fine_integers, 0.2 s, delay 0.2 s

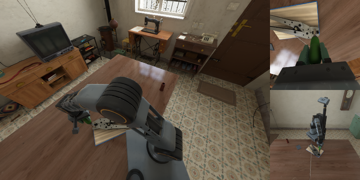R 266 441 218, -1 0 -100, -32 95 0, 31. Base. Camera 15 157 779, 61 -8 -78, -13 -99 0
26628,44131,21794,5139,-30933,-53,3059,0,0,0

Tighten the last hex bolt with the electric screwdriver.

26605,44021,20953,5140,-30924,-55,0,-11,1,3
